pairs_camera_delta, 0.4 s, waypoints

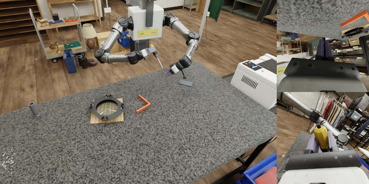R 113 -332 1357, 89 -43 15, 20 7 -98, 29. L 231 -139 1390, -68 52 52, -38 36 -85, 3. Base. Camera 942, 0 -76 -65

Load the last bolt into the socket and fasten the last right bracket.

R: position x=+0 y=-1 z=+0 rotation rx=+0.2 ry=+0.0 rz=+0.2 grip=-29 | L: position x=+0 y=+0 z=+0 rotation rx=+0.0 ry=+0.6 rz=-0.1 grip=-2 | base forward=+24 left=+4 turn_left=-8.9
